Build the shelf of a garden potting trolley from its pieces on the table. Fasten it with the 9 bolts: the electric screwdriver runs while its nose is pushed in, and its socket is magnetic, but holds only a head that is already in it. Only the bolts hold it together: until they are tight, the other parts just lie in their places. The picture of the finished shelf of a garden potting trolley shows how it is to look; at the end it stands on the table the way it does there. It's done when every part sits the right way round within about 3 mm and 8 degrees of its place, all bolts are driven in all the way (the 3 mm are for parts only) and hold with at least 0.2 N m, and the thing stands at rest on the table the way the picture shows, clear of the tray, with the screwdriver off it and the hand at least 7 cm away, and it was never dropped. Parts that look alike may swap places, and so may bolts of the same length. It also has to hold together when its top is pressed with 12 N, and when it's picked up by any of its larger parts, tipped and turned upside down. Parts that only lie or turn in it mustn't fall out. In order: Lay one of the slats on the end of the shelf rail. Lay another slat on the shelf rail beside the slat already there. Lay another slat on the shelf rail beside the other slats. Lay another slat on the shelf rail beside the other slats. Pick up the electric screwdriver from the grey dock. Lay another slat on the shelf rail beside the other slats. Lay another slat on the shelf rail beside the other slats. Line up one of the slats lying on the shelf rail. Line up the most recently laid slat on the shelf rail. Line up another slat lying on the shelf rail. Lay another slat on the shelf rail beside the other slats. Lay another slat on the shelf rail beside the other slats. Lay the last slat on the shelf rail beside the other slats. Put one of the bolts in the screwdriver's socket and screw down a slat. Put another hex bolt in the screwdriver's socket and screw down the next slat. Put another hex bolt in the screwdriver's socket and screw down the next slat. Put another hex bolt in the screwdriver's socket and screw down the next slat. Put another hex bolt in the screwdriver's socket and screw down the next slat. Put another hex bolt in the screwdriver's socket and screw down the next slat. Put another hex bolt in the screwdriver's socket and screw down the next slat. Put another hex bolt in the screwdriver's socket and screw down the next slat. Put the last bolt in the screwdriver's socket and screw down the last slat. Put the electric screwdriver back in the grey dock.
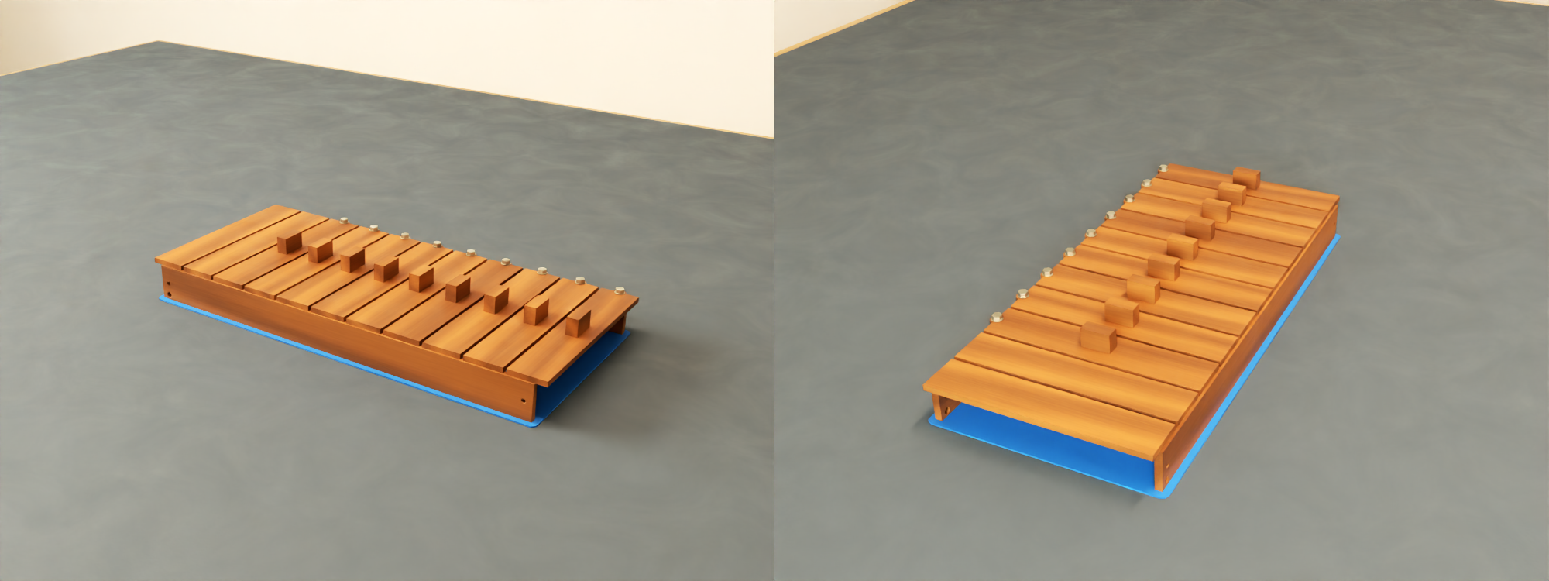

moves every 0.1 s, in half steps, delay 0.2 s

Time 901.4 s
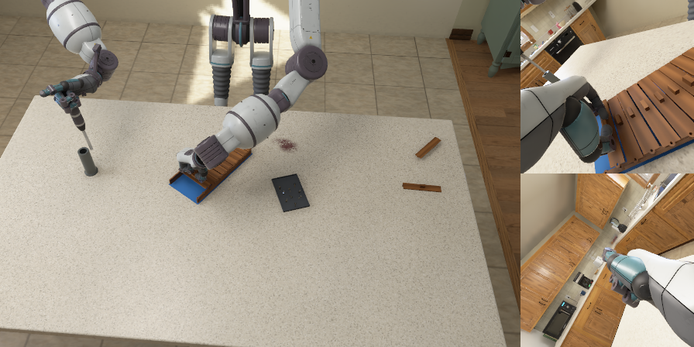C550 R357752520532500405405500468000t571623596i533557570m507545570e310698658 L439831523498600499579501439005t524461633i527428635m509444579e537755579

L500506500
hold
hold
hold
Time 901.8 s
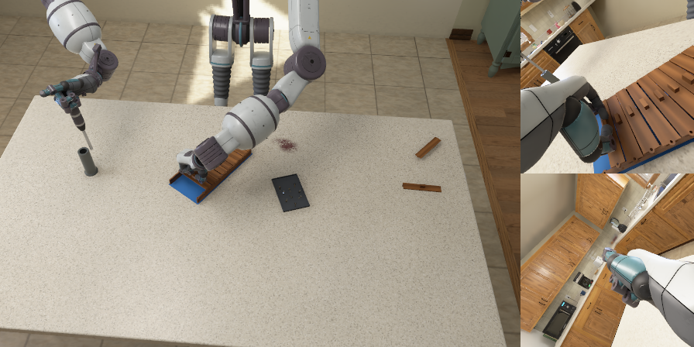C550 R357752520532500405405500468000t571623596i533557570m507545570e310698658 L439832523498600499579501439005t525461633i527428635m509444579e536755579

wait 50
L502500500
L502498500
L502496500
hold
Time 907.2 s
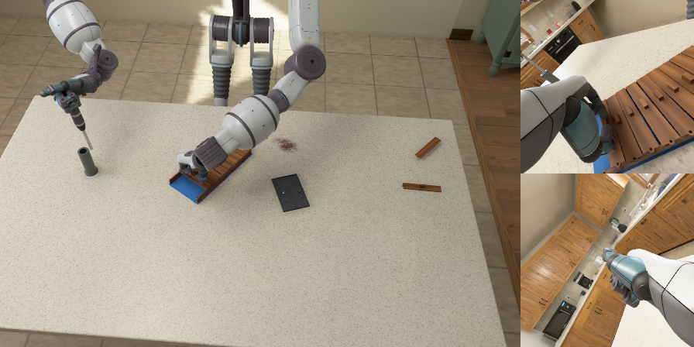C550 R356752520532500405405500468000t571623596i533557570m507545570e310698658 L440832522498600499579501439004t525461633i527428635m509444579e536755579

L500498498
L500498498
L502500500
L502502500
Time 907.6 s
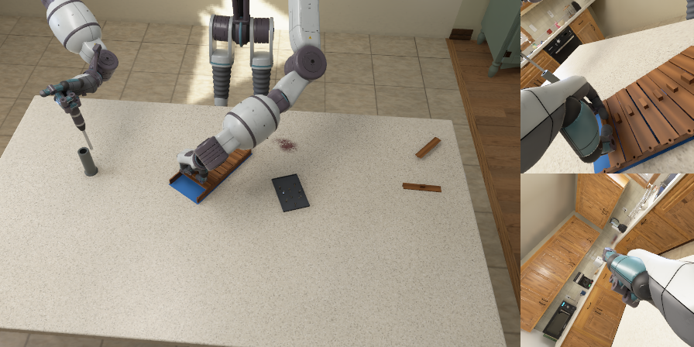C550 R357751520532500405405500468000t571623596i533557570m507545570e310698658 L440831522498600499579501439005t525461633i527428635m509444579e536755579

L502504500
L500502500
L500502500
hold
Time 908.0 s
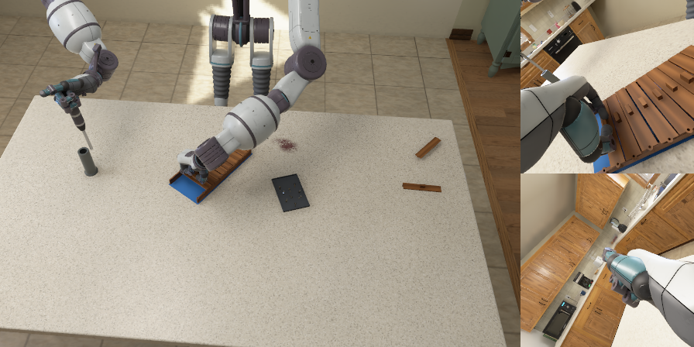C550 R357751520532500405405500468000t571623596i533557570m507545570e310698658 L440832522498600499579501439004t525461633i527428635m509444579e536755579

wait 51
Lt500496499i500504499
Lt500499500i500501500
Lt500501500i500499500
hold
Lt500501500i500499500
Lt500501500i500499500
Lt501504500i500496499
Lt500508501i499490499m500501505
Lt500507500i499491500m500502509
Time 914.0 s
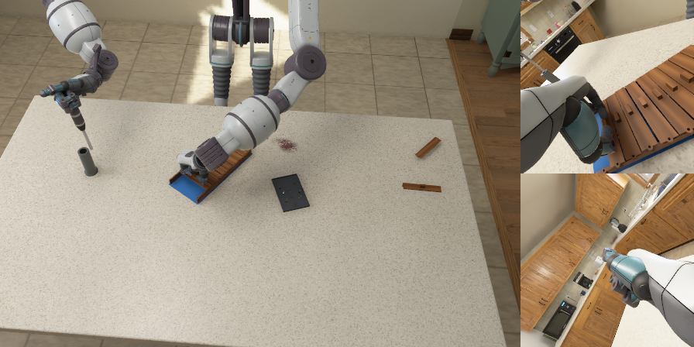C550 R357752520532500405405500468000t571623596i533557570m507545570e310698658 L440832522498600499579501439007t524463633i527426636m509444579e536755579

Lt500503500m500502509
Lt499499499m500500507
L500494500m500499505
L500486500
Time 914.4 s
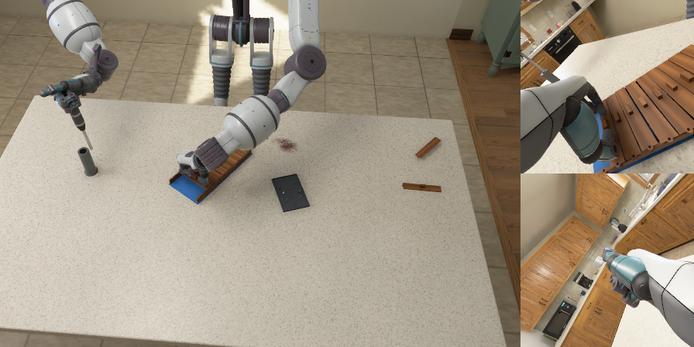C550 R357751520532500405405500468000t571623596i533557570m507545570e310698658 L440832522498600499579501439018t525470633i526416635m509446587e536755579

L500472500t500499500m500500502
L500466502
L500468502
L502476502
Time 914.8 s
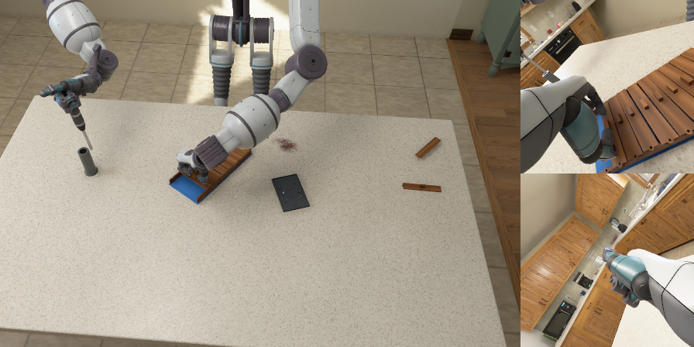C550 R356752520532500405405500468000t571623596i533557570m507545570e310698658 L440829522498600499579500439017t524468633i526416635m509446592e537754579

Le509492493
L500496500
hold
hold
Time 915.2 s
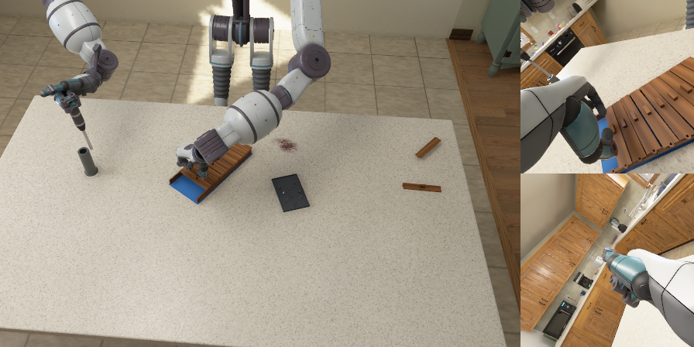C550 R357751521532500405405500468000t571623596i533557570m507545570e310698658 L440824522498600498579500439016t524468633i526416635m509446592e539752578

hold
hold
hold
hold
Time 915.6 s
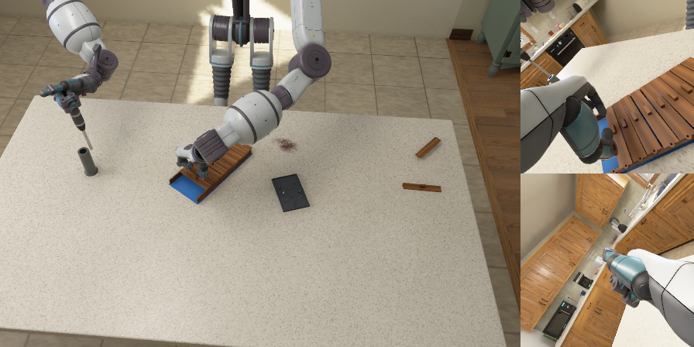C550 R356751520532500405405500468000t571623596i533557570m507545570e310698658 L440824522498600499579501439016t524468633i526416635m509446592e539752577

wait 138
L504492500500498500500
L508470501500496500500
L522460500500490500500
L546474498500476500500
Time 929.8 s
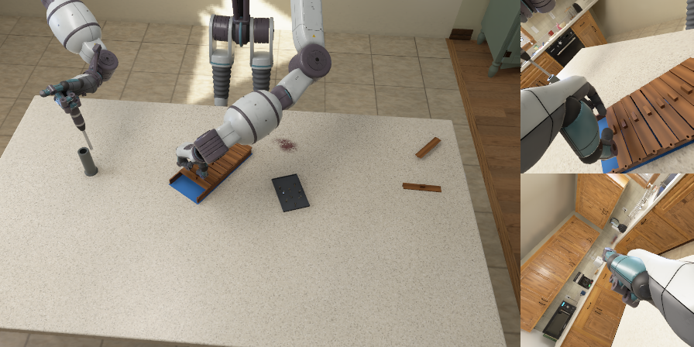C550 R356752520532500405405500468000t571623596i533557570m507545570e310698658 L440823522498600499579501439016t524468633i526416635m509446592e540752577

L568496498500466502500
L576502500500462502500
L576502498500462502500
L574502496500462502500e587504535
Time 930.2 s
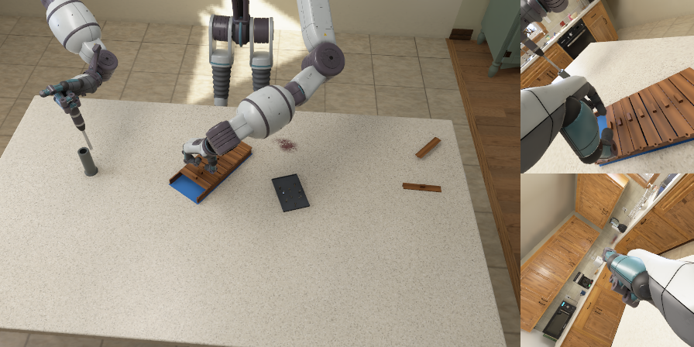C550 R356752521532500405405500468000t571623596i533557570m507545570e310698658 L449818522499600498588500453016t524468633i526416635m509446592e554753580

L572504498500462500500
L572500498500462502500
L574502498500462502500
L574504498500464500500
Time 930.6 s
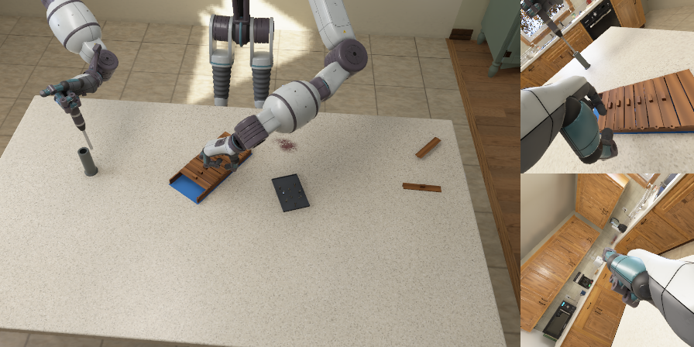C550 R357751520532500405405500468000t571623596i533557570m507545570e310698658 L465818521499600498598500480016t524468633i526416635m509446592e573754588

L572502498500464500500
L572502498500462502500
L572502498500462502500e566488543
L574502498500462500500
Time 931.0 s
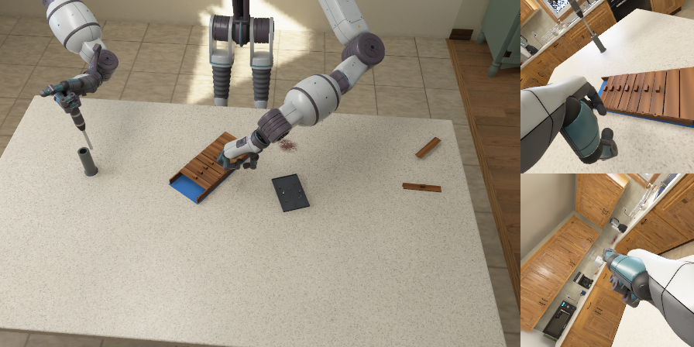C550 R357751520532500405405500468000t571623596i533557570m507545570e310698658 L481818520499600498600501508016t524468633i526416635m509446592e589755597

L574502498500462500500
L572504500500464500500
L572502498500464500500
L572500496498462500500
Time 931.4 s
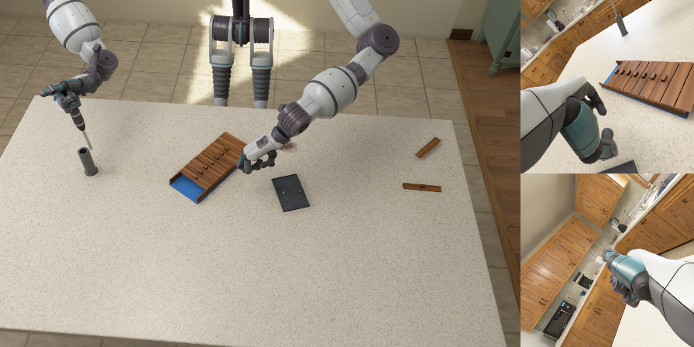C550 R357752520532500405405500468000t571623596i533557570m507545570e310698658 L497819520499600498593501537016t524468633i526416635m509446592e602752607

L572504500498462500500
L572504500500462500500
L574504498500464500500
L572502498500464500500
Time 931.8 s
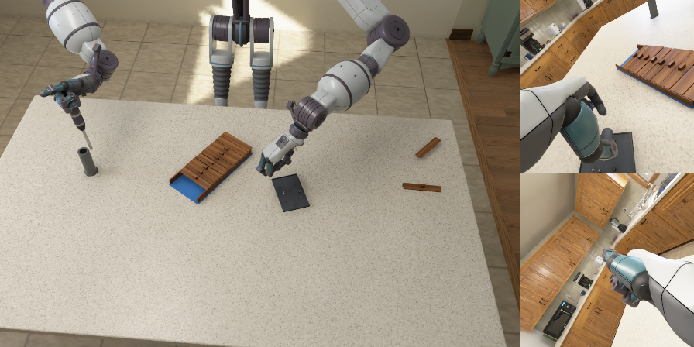C550 R356752520532500405405500468000t571623596i533557570m507545570e310698658 L513819519500600498579502562016t524468633i526416635m509446592e612750617

L572504498500462500500
L572502498500462500500
L572502498498462498500
L570502496498462498500
